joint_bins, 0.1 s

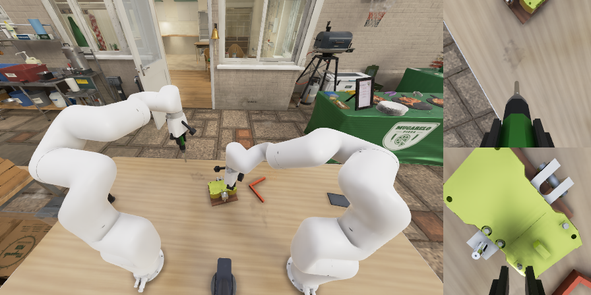R joints -2 7 43 129 -7 46 -18, 402 -30 124, 0 0 -100, 90 -43 0, 17. L joints 8 3 0 99 0 78 -106, 550 258 317, 1 1 -100, -91 41 -1, 32. Camera -76 4 816, 75 4 -66, 5 -100 0

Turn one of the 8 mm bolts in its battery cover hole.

128 128 128 128 128 128 128 49 128 128 128 128 128 128 127 62
